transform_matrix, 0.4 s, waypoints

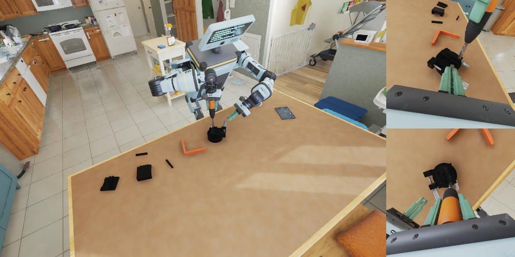R 447 -260 974, 0 -1 -100, -71 -71 0, 36. L 505 -169 889, -22 -82 -53, -97 26 0, 3. Base. Camera 1269 -785 1617, -71 33 -63, 49 86 -11
right matrix: 0.707 -0.708 0.005 0.447 -0.708 -0.707 -0.006 -0.260 0.008 0.001 -1.000 0.974; gripper: 0.036
left matrix: -0.137 -0.966 -0.219 0.505 -0.516 0.258 -0.817 -0.169 0.846 0.001 -0.534 0.889; gripper: 0.003
base: 0.000 0.000 0.000

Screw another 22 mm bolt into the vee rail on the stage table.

right matrix: 0.840 -0.541 0.026 0.455 -0.542 -0.837 0.074 -0.258 -0.018 -0.076 -0.997 0.994; gripper: 0.026
left matrix: -0.137 -0.966 -0.219 0.505 -0.516 0.258 -0.817 -0.168 0.846 0.001 -0.534 0.889; gripper: 0.000
